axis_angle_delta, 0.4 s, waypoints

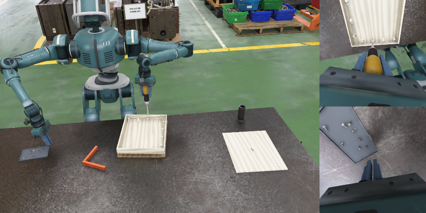R 478 -287 47, 4 15 -99, -98 20 -1, 6. L 309 270 206, 0 0 -100, -42 -91 0, 36. Base. Camera 1708 281 1035, -84 4 -55, 7 100 -4

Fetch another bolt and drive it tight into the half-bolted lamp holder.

right position: 0.4 -3.0 -0.1; rotation: -0.30 0.17 -0.94 26.0; gripper: 0.8
left position: 0.0 0.0 0.1; gripper: 0.0
base: 0.0 0.0 0.0
